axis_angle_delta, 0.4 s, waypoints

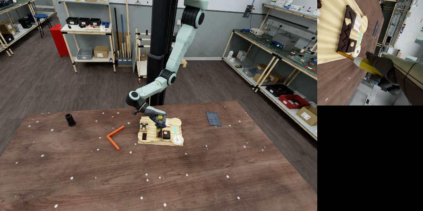R 195 -562 920, 68 -61 -41, 64 77 -9, 0, tips 80 115 95, 28 41 85, 6 39 69, -16 37 60. Base. Camera 347 -1039 1592, -28 68 -68, 89 45 9

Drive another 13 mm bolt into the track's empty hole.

position: 0.0 0.0 -0.3; rotation: -0.76 -0.65 0.06 0.9; thumb: -0.1 -0.1 0.1; index: 0.0 0.0 -0.3; middle: 0.0 0.4 -0.1; ring: 0.0 0.5 -0.1
